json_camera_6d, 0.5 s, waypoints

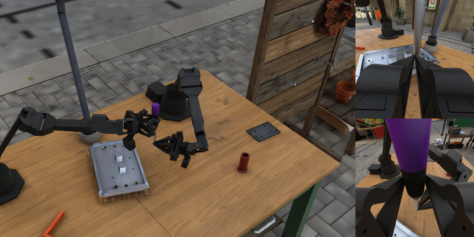R -90 4 1818, 62 -14 77, 73 47 -50, 31. L -92 109 1898, -97 -4 25, 22 -60 77, 2. Camera 2194, 7 -78 -63
{"right": {"position": [-0.090, 0.004, 1.818], "rotation": [0.293, -0.872, -0.392, 0.725, 0.470, -0.503], "gripper": 0.031}, "left": {"position": [-0.092, 0.109, 1.898], "rotation": [-0.119, -0.795, -0.594, 0.217, -0.605, 0.766], "gripper": 0.002}}

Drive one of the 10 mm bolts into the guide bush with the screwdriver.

{"right": {"position": [-0.090, 0.004, 1.818], "rotation": [0.293, -0.872, -0.392, 0.725, 0.470, -0.503], "gripper": 0.021}, "left": {"position": [-0.090, 0.108, 1.898], "rotation": [-0.117, -0.797, -0.592, 0.220, -0.602, 0.768], "gripper": 0.000}}
